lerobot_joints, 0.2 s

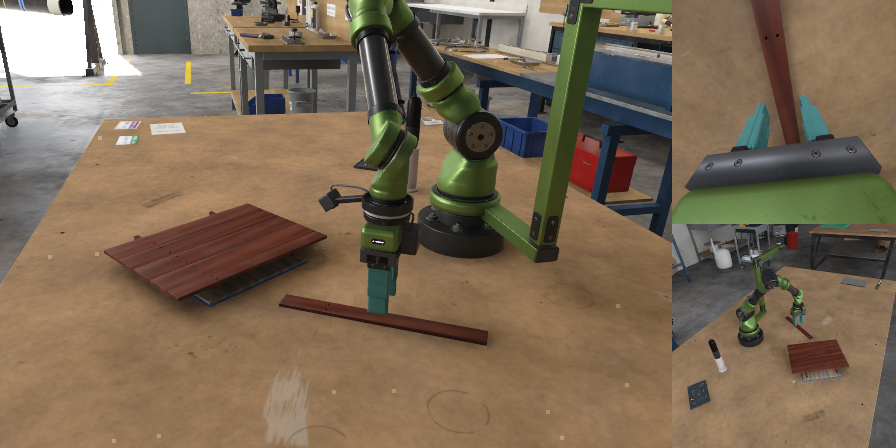R joints 6 38 63 123 -61 56 -79, 238 244 43, 0 0 -100, -51 -86 0, 44. Camera 472 911 459, -22 -89 -40, -97 23 2
{"j1.pos": 6.2, "j2.pos": 37.7, "j3.pos": 62.6, "j4.pos": 123.0, "j5.pos": -61.3, "j6.pos": 56.2, "j7.pos": -79.0, "grip.pos": 47}

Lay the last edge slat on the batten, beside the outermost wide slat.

{"j1.pos": 5.3, "j2.pos": 38.5, "j3.pos": 61.1, "j4.pos": 123.2, "j5.pos": -62.3, "j6.pos": 55.0, "j7.pos": -77.9, "grip.pos": 40}
